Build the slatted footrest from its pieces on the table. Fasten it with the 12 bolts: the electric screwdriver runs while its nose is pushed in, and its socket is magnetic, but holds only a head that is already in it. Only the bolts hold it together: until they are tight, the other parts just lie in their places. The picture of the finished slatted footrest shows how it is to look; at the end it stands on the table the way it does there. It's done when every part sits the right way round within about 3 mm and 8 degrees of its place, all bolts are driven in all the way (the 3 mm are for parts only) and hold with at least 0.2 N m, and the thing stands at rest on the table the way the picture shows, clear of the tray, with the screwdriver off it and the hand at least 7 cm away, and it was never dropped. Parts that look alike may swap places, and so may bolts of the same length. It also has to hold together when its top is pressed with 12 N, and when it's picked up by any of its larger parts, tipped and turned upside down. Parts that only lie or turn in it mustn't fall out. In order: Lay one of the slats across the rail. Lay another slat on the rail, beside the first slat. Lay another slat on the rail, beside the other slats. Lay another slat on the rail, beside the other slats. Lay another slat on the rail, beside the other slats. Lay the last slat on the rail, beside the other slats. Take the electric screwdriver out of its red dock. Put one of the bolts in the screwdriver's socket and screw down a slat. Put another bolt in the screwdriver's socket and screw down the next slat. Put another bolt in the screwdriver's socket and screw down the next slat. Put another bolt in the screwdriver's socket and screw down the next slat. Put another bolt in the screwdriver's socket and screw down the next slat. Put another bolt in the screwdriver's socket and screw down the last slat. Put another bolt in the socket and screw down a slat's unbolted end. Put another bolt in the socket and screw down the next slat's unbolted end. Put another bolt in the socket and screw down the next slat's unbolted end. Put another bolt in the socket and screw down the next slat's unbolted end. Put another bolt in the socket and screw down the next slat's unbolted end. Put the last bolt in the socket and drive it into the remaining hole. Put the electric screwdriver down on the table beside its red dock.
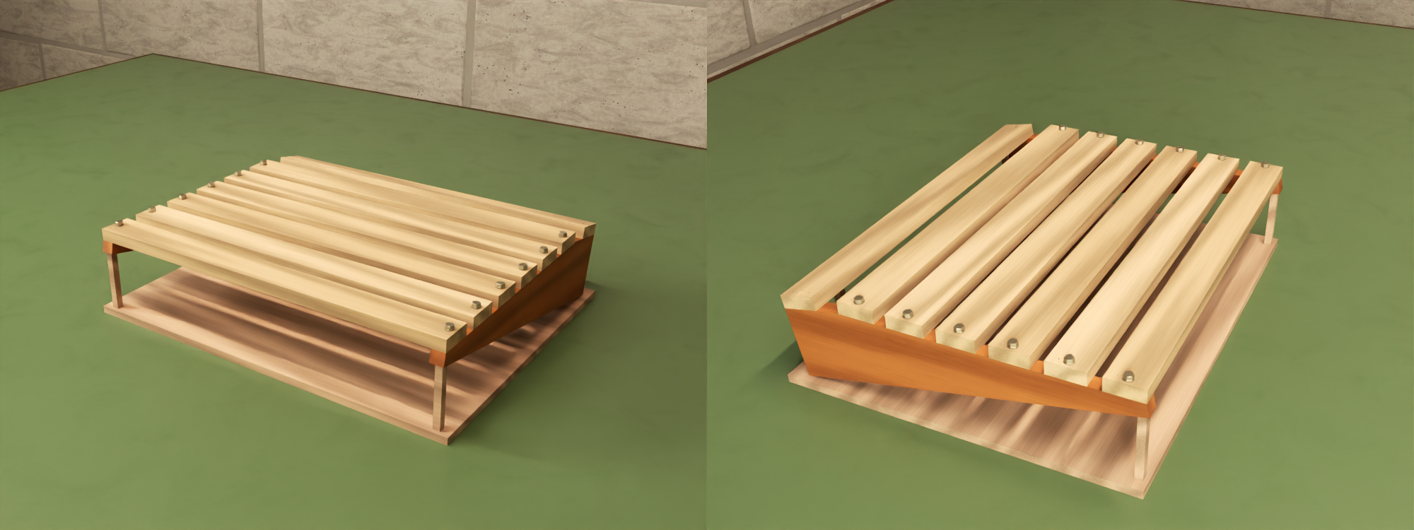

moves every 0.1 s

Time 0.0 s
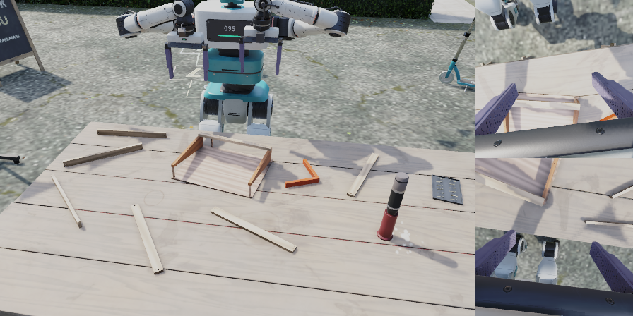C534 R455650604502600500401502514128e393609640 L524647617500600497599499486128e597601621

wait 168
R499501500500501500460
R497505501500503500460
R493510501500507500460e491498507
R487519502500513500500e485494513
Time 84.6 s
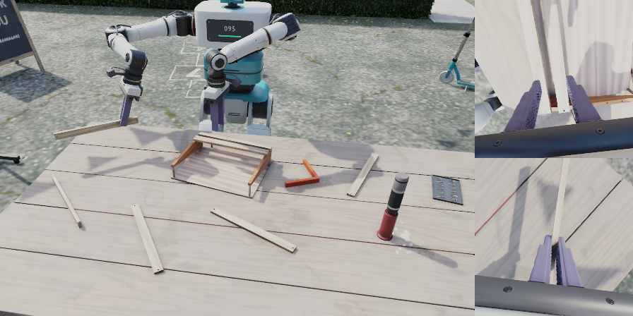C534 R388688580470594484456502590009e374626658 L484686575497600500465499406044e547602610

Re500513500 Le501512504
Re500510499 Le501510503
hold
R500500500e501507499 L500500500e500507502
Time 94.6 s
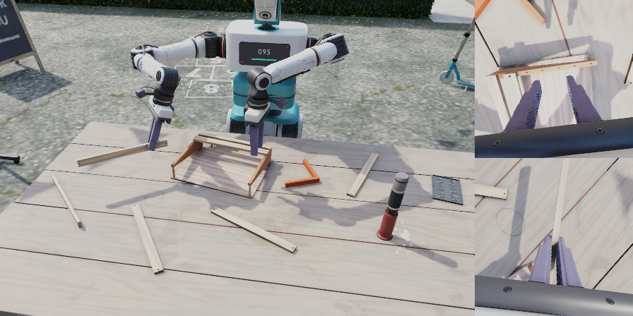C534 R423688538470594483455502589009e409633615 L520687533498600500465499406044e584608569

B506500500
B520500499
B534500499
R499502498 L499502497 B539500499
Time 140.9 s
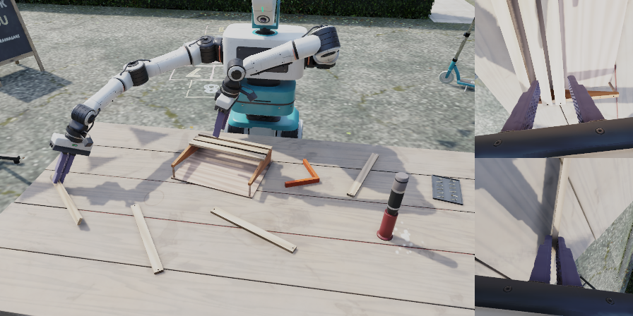C534 R342713520459585468433448448008e401646611 L486685563471595513470504405049e575598558

R518463499499494502500 L524478484516485508500
R530465499499489504500 L528474480519483509500
R540470500499486506500 L529472479520482510500
R546474499498484506500 L529471478520482510500
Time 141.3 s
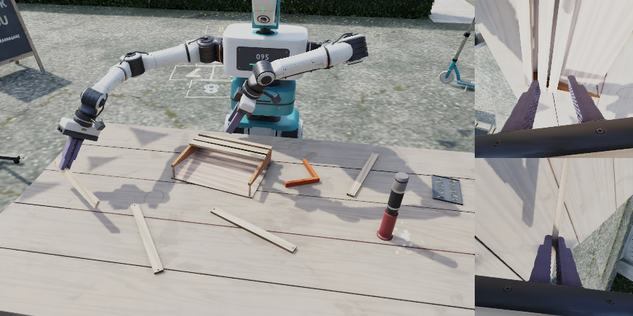C534 R354698520458582461444443440008e397641622 L498674555453584527492527404049e599604554

R549476499498483506500 L529472477520482510500
R549477500499482506500 L528472477520482510500
R550477499499482506500 L520480485514488507500
R550477499498483506500 L509492494
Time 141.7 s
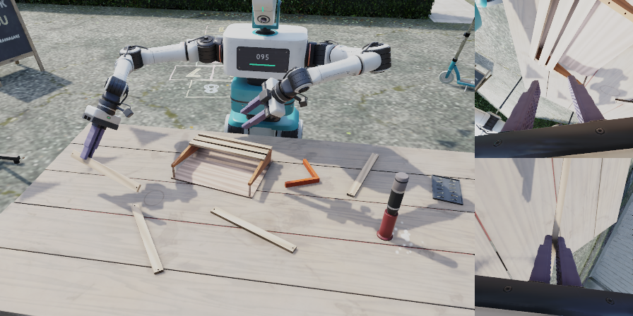C534 R376688521462577449467437430008e394638631 L509663547435568534509551415049e618612557

R549478499498483506500 L500499499501499500500
R549478499499482506500
R549477499499482506500
R550477499499482506500
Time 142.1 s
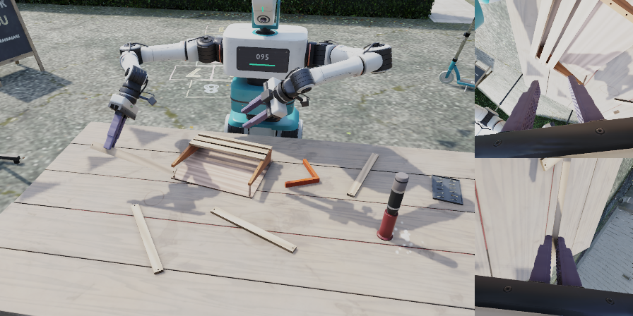C534 R397678521469572438493433426008e393637635 L509663547435568534510552415049e618612557

R550477499498482506500e500494500
R550477499498483506500
R550477500498483506500
R550478501499483506500
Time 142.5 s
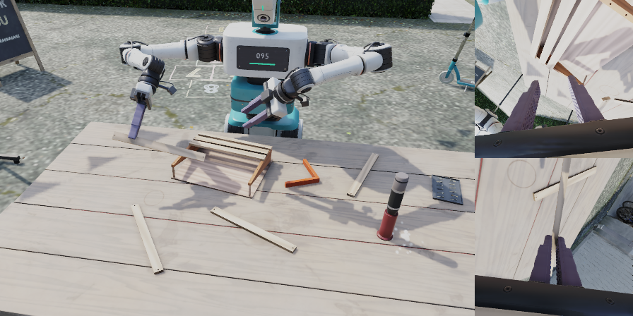C534 R416669522478568430515432428008e394635634 L509663547435568534510552415049e618611557

R550477501498483506500
R550478501498482506500e502494486
R550478501498482506500
R550477501499483507500
